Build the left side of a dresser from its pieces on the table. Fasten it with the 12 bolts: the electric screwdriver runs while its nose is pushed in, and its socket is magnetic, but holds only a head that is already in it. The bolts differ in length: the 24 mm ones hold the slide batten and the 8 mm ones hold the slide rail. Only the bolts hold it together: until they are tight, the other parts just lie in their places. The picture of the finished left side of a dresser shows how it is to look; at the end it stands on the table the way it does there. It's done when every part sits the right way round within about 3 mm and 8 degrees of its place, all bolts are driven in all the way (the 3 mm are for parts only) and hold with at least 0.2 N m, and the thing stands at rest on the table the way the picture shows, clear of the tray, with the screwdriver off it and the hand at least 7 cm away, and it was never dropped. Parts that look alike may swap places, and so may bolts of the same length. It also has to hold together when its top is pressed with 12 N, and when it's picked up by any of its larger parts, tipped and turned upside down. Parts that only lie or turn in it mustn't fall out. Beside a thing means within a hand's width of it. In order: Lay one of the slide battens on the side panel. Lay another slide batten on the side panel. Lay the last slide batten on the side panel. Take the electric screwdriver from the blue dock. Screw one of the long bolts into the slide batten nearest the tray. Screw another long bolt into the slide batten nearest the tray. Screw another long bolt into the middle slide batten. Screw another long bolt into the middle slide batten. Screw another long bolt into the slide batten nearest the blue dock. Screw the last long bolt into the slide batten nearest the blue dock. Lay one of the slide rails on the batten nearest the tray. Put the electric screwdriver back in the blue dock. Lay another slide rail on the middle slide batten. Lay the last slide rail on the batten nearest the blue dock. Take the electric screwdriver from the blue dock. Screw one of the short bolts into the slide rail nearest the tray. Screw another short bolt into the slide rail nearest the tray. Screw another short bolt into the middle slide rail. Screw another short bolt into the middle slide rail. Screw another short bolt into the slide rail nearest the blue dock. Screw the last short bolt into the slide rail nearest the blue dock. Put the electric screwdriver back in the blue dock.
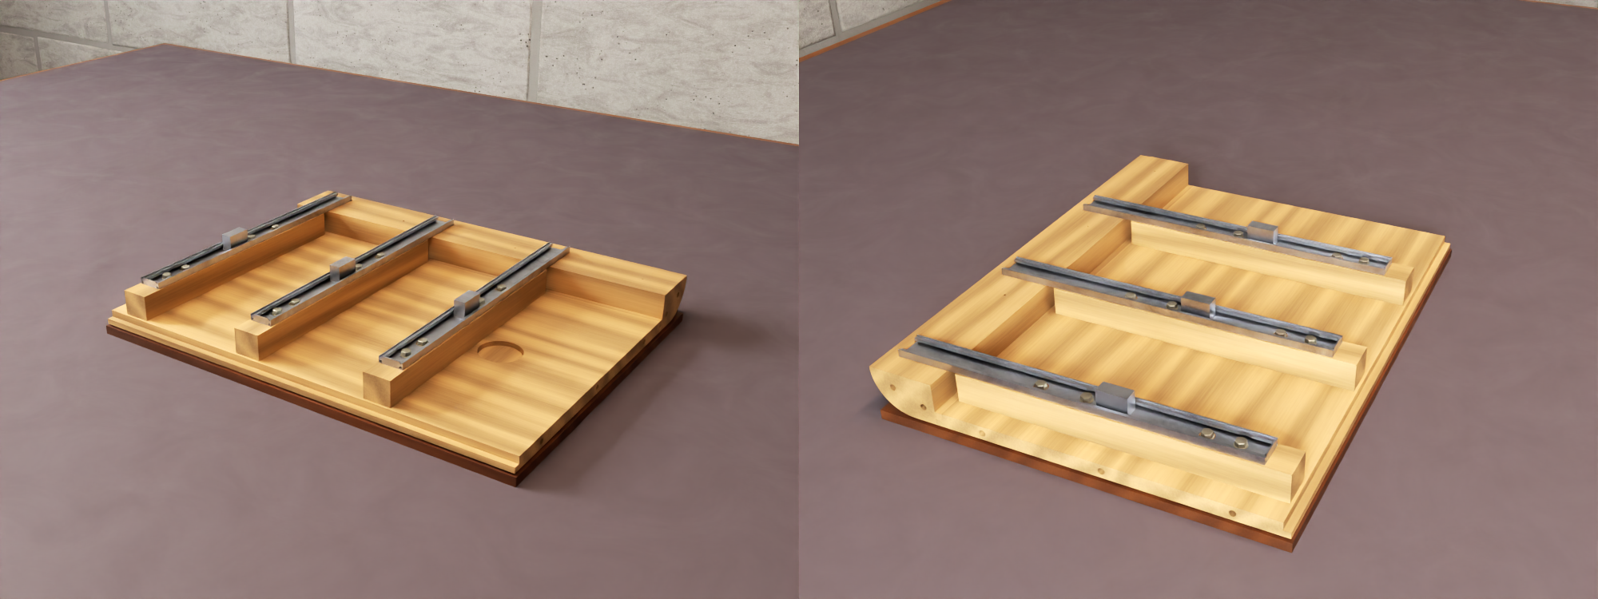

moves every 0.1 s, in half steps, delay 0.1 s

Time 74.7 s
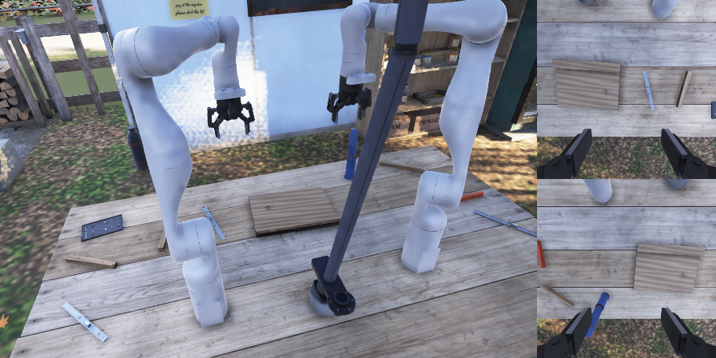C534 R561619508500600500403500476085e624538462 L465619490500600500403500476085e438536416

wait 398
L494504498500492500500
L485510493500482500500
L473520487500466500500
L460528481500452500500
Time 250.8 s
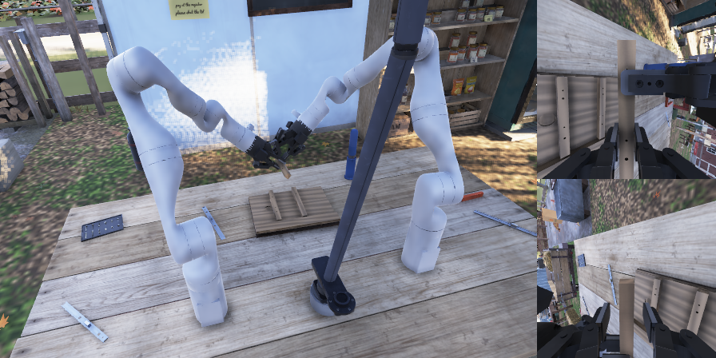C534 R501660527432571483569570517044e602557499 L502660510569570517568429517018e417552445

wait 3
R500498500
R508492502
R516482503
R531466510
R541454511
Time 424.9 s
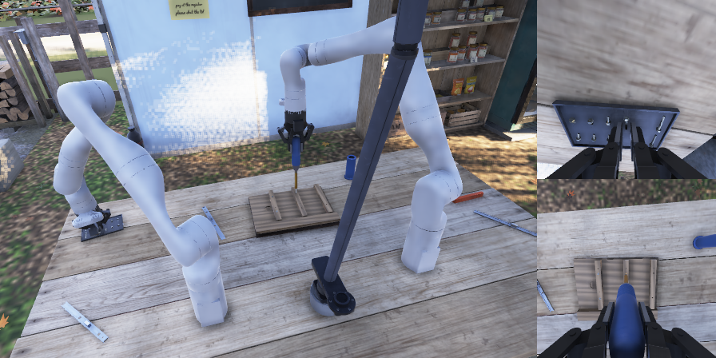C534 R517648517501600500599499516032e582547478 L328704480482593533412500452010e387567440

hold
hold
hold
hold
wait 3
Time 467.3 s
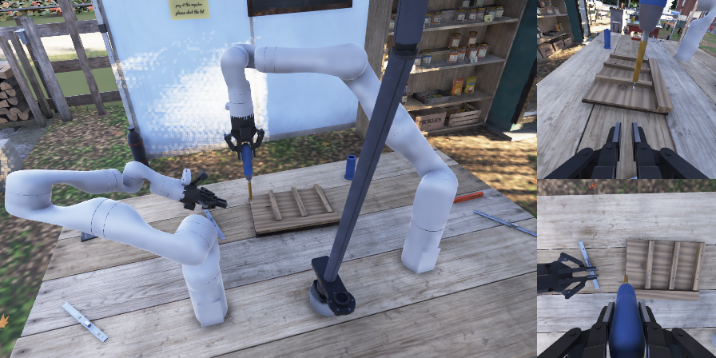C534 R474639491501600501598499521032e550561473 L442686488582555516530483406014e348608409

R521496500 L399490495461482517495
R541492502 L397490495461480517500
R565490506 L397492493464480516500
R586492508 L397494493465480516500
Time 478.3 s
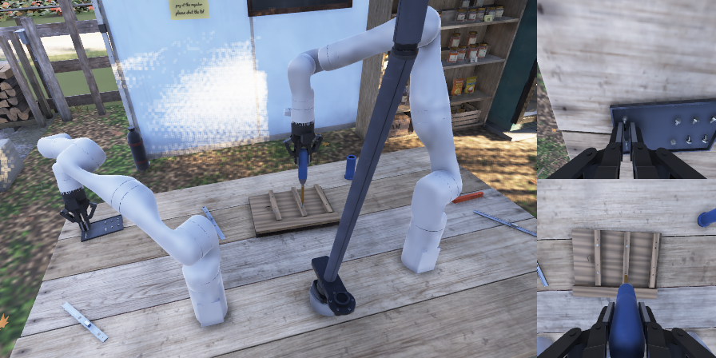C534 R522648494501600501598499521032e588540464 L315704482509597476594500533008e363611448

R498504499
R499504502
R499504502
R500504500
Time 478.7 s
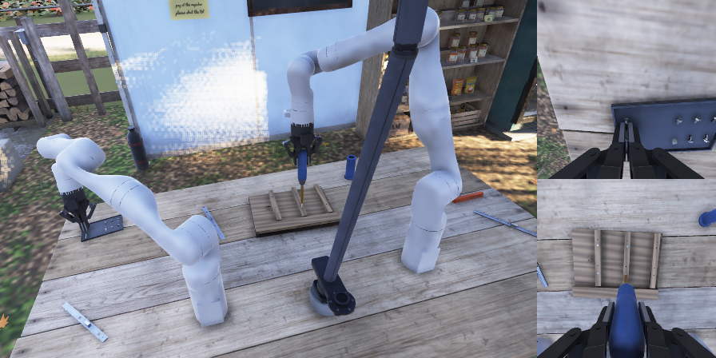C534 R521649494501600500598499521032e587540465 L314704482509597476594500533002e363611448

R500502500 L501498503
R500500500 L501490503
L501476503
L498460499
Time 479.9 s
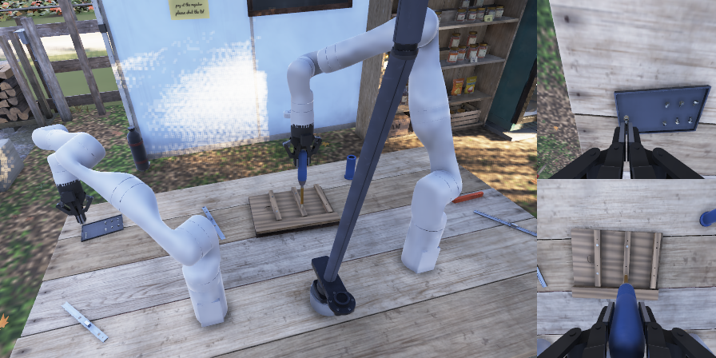C534 R521650494501600500598499521032e587540465 L315695482509597476594500533002e364607447

hold
hold
hold
hold
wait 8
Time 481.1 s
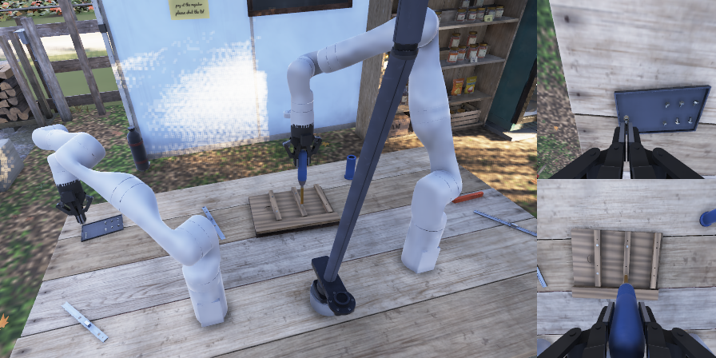C534 R521650494501600500598499521032e587540465 L315695482509597476594500533002e364607447

hold
hold
hold
hold
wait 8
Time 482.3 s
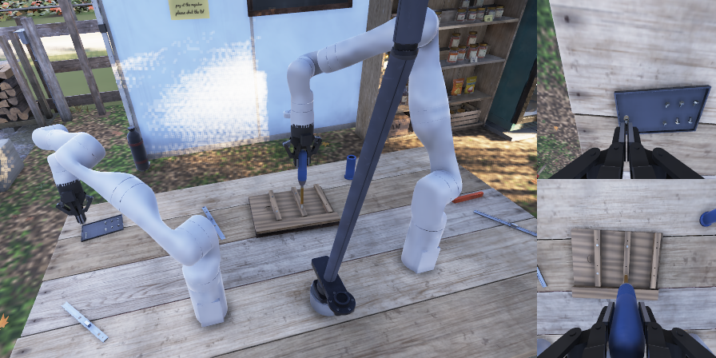C534 R521650494501600500598499521032e587540465 L315695482509597476594500533002e364607447

hold
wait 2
R500502500
R500506500
R500510500
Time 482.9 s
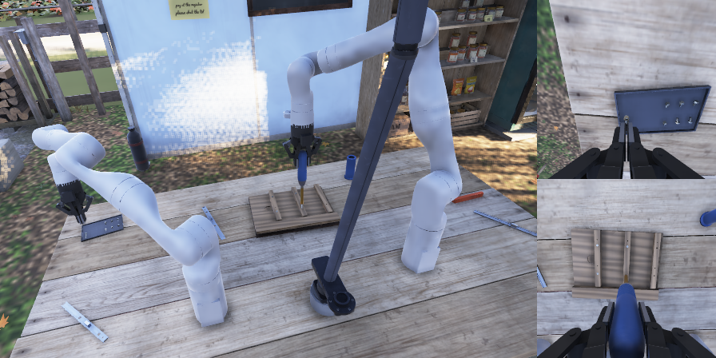C534 R521651494501600500598499521032e587540465 L315695482509597476594500533002e364607447

R500510500
R500510500
R500506500
R500504500
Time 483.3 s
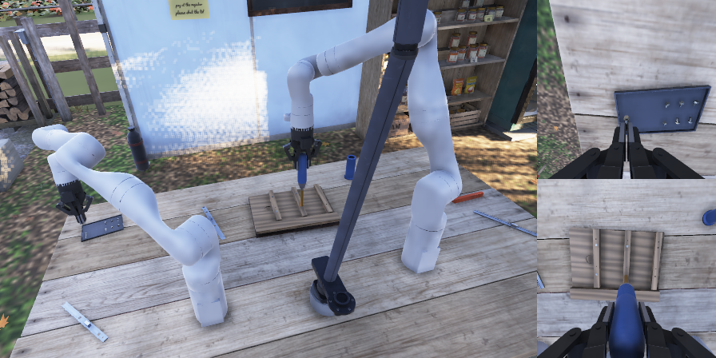C534 R521653494501600500598499521032e586541466 L315695482509597476594500533002e364607447

R500502500
R500502500
hold
hold
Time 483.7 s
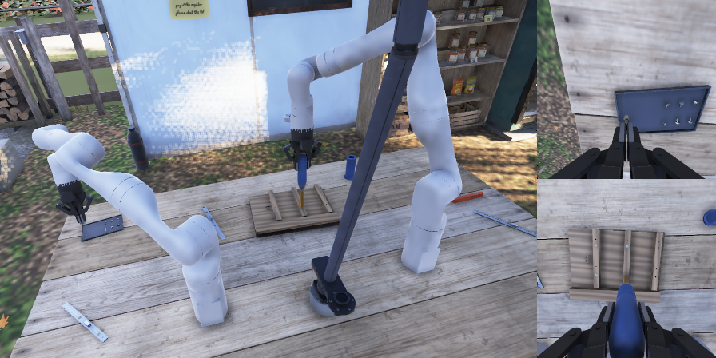C534 R521654494501600501598499521032e586541466 L315695482509597476594500533002e364607447

hold
hold
hold
hold
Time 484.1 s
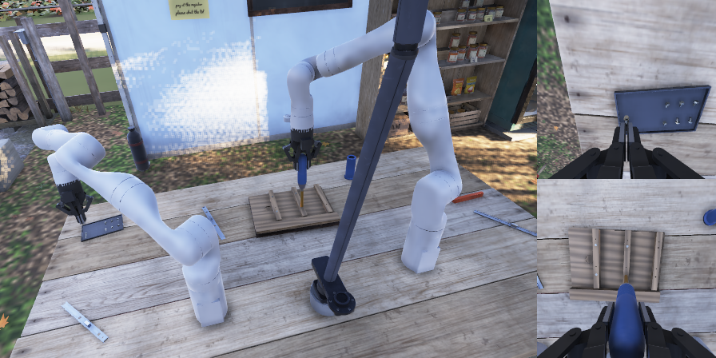C534 R521654494501600501598499521032e586541466 L315695482509597476594500533002e364607447

hold
hold
hold
hold
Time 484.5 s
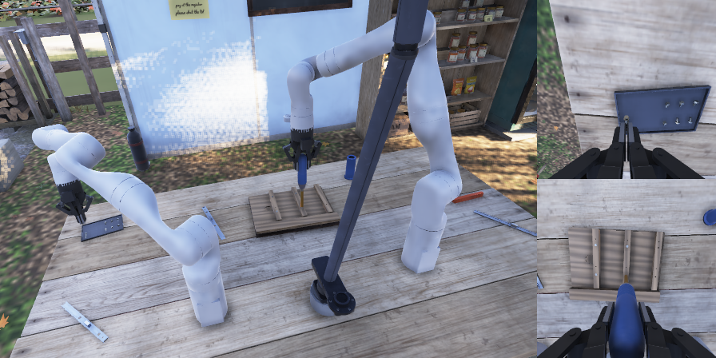C534 R521654494501600501598499521032e586541466 L315695482509597476594500533002e364607447

hold
hold
hold
hold
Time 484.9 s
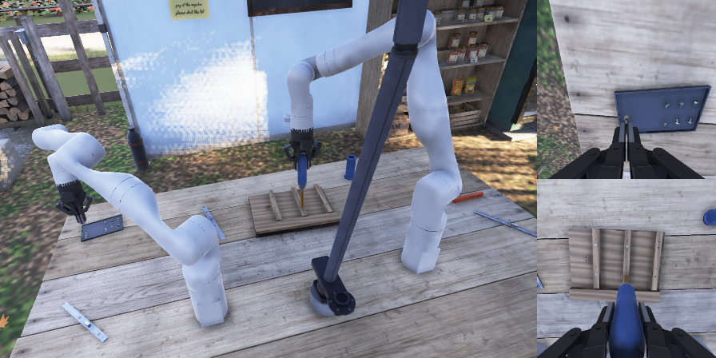C534 R521654494501600501598499521032e586541466 L315695482509597476594500533002e364607447

hold
hold
hold
hold
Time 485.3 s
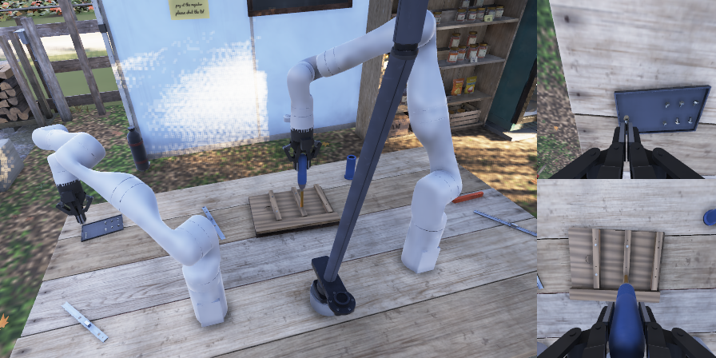C534 R521654494501600501598499521032e586541466 L315695482509597476594500533002e364607447

hold
hold
hold
hold
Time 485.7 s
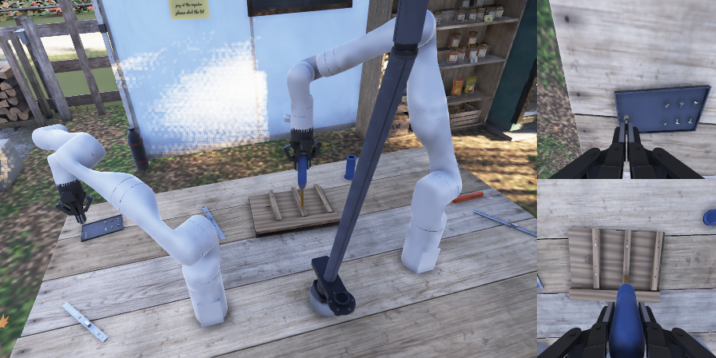C534 R521654494501600501598499521032e586541466 L315695482509597476594500533002e364607447

hold
hold
hold
hold
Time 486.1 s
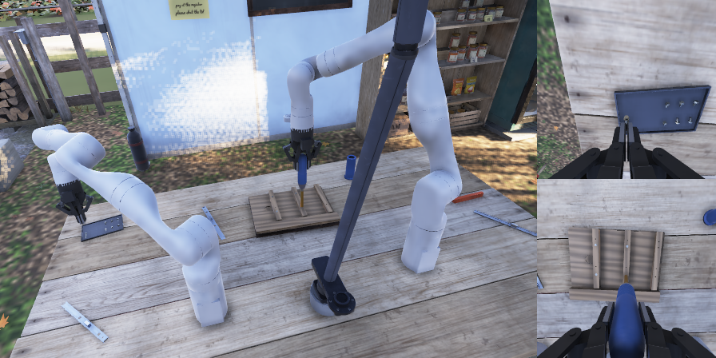C534 R521654494501600501598499521032e586541466 L315695482509597476594500533002e364607447

hold
hold
R500502500 L504500501501500498500
R500506500 L516498503501504496500
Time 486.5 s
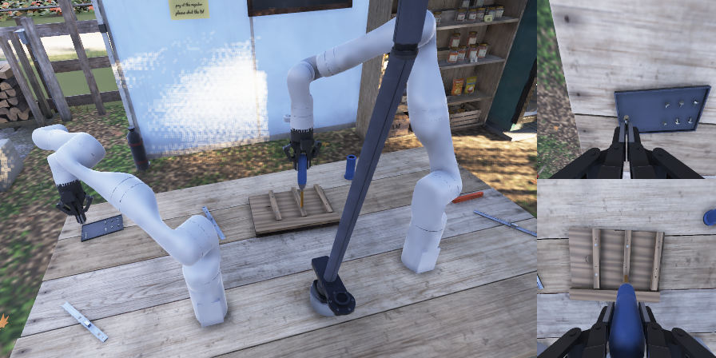C534 R521654494501600501598499521032e586541466 L315695482509597476594499533002e364607447

R500510500 L535496503503512490500
R501514498 L558492503507520483500
R501514498 L577488503509526478500
L592484506510530474500e499460470
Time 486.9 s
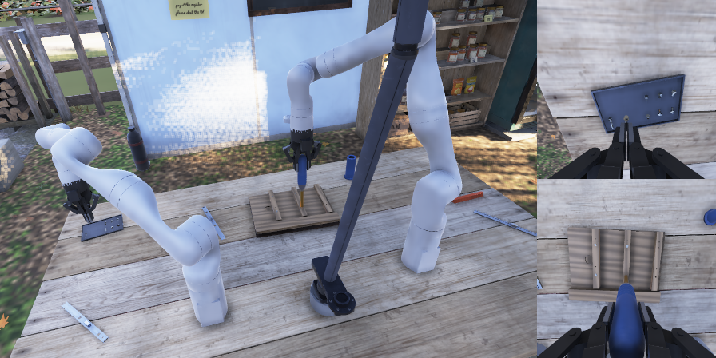C534 R521655494501600501598499521032e586541466 L326694483516596478597488520002e365599443

L599482510511532472500
L598484508512532470500
R502510501 L599484506512532470500
L600486502513532471500
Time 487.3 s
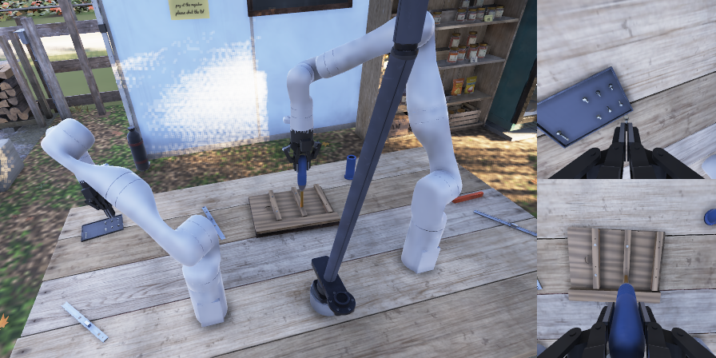C534 R521655494501600501598499521032e586541467 L348691485531593481594467494002e365592438

L604486503514532469500
L602486503516530469500
L605488506518530470500
R503510499 L600488508519530472500e490502480
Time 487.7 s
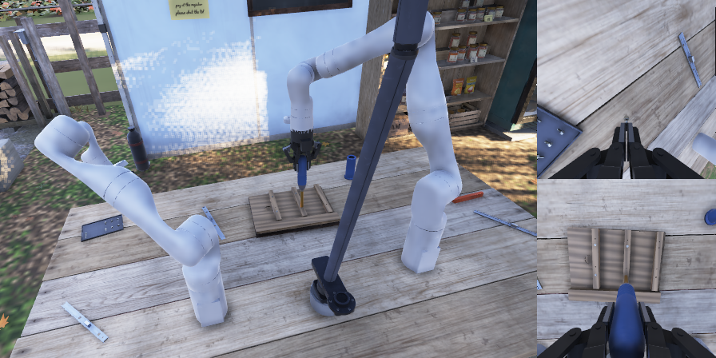C534 R521655494501600500598499521032e586541467 L370688486546587482581451468002e365588434

L598492508519528472500
R503510499 L598494508522528471500
L601494507524528470500
L601492507524526472500
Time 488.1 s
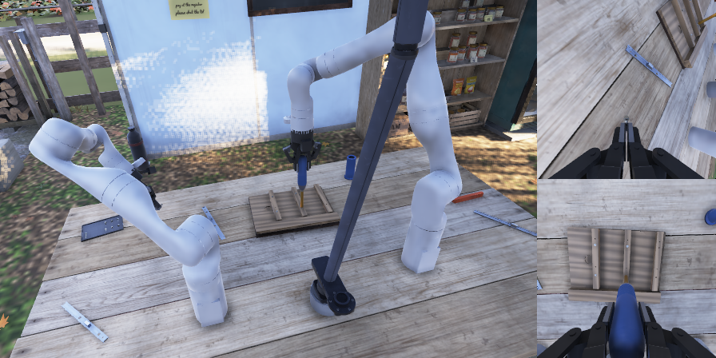C534 R521655494501600501598499521032e586541467 L392686487559579484560444443002e362590431

R501510498 L601496507525524472500
L603498505527524473500
R503510499 L599500504527524473500
R502512501 L599500504527522473500e475546494
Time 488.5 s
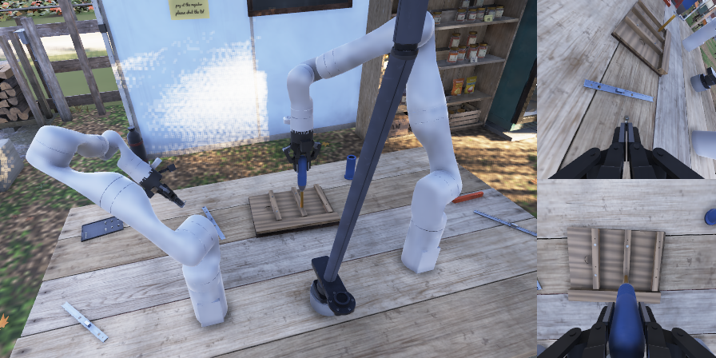C534 R521655494501600501598499521032e586541467 L414686489570570486537447423002e359595429

L599502504529522474500
L599502504531520474500
L603502505532518472500
L603502505534518473500
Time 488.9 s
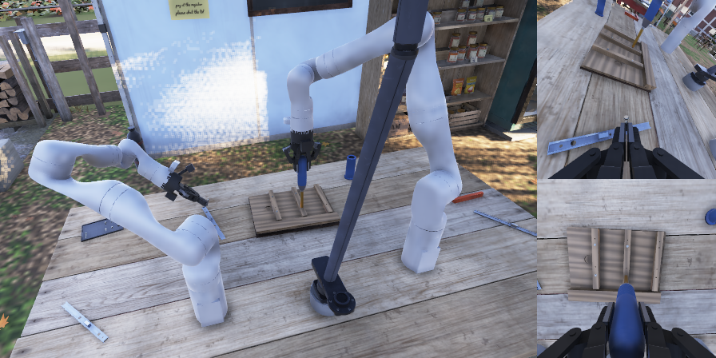C534 R521656494501600500598499521032e586541467 L436686489581558488514461409002e355606429

L603504505533518475500
L601504507533516475500
L597506505533514475500
R500510500 L591508505532512477500
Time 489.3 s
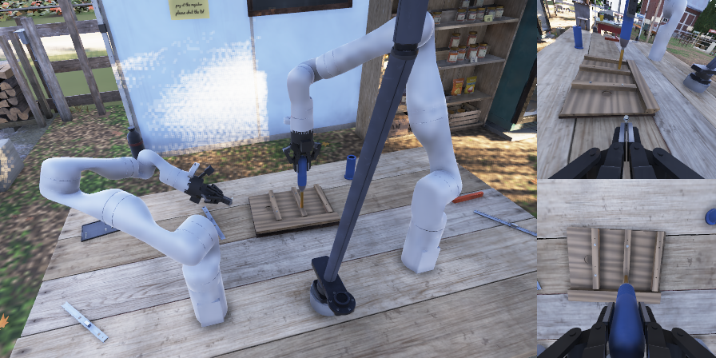C534 R521656494501600501598499521032e586541467 L458687490589545490496484401002e353622434

L578508504527510479500
L556506503519508485500
L530504505511504493500
R501512498
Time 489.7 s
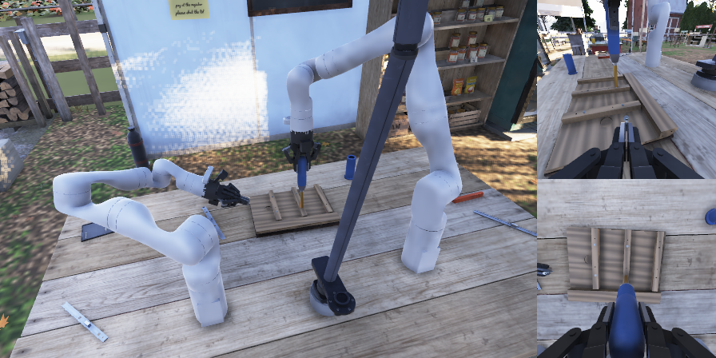C534 R521656494501600500598499521032e585541467 L470688491593536490489500401002e353634438

hold
hold
L500502500
hold
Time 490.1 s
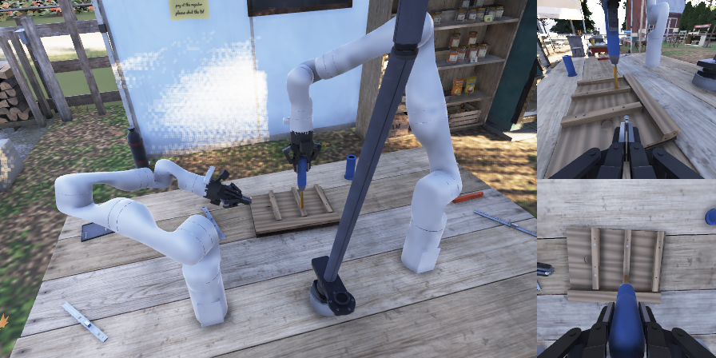C534 R521656494501600501598499521032e585541467 L471688491593536490489501401002e353634438

hold
hold
R503512499
hold
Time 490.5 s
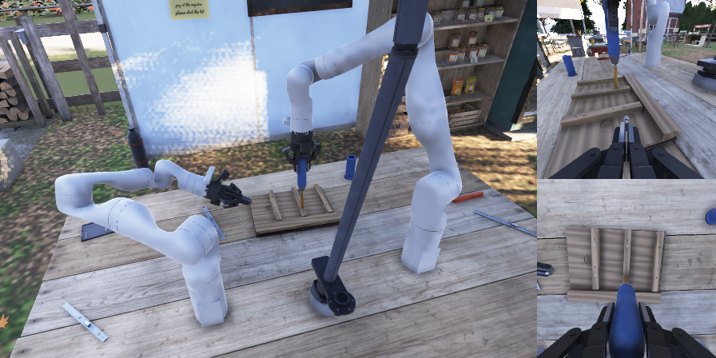C534 R521656494501600501598499521032e585541467 L471688491593536490489501401002e354634438

hold
hold
hold
hold
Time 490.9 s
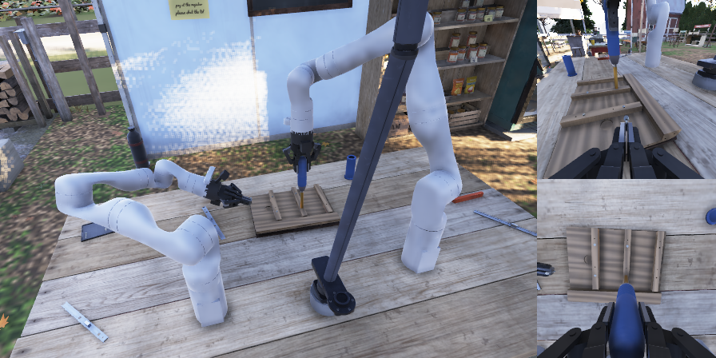C534 R521656494501600501598499521032e585541467 L471688491593536490489500401002e354634438

hold
hold
hold
hold
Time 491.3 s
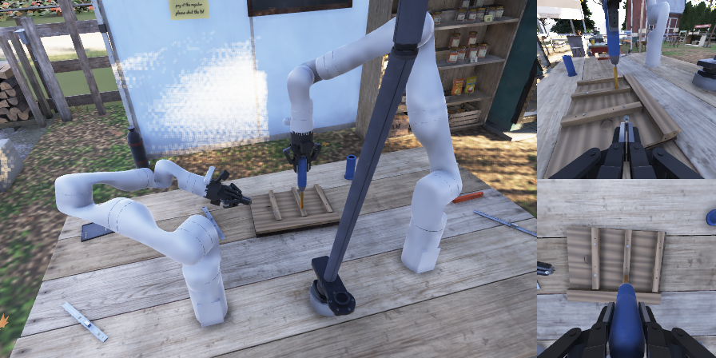C534 R521656494501600501598499521032e585541467 L471688491593536490489501401002e354634438

hold
hold
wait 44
R501500498
R501486498
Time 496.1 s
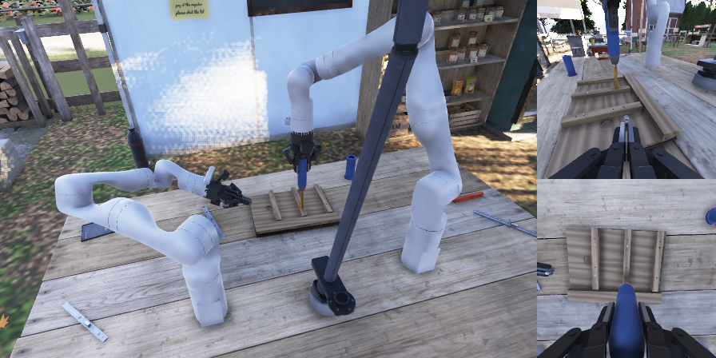C534 R521656494501600501598499521032e585541467 L471688491593536490489500401002e354634438

R503462499
R503434499
R499428502
R500448500e511496497
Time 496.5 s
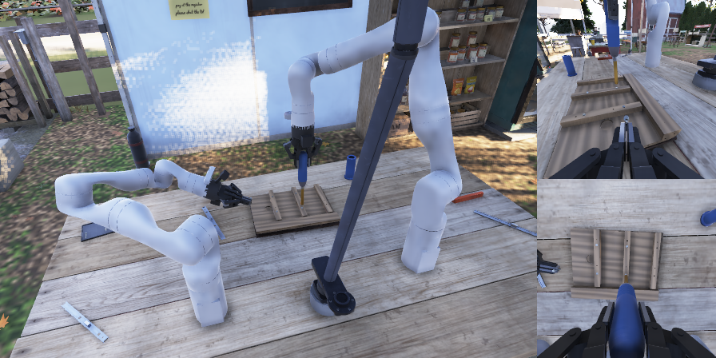C534 R521647494500600501598499521032e589539463 L471688491593536490489500401002e354634438

R500470500
R500486500
hold
hold
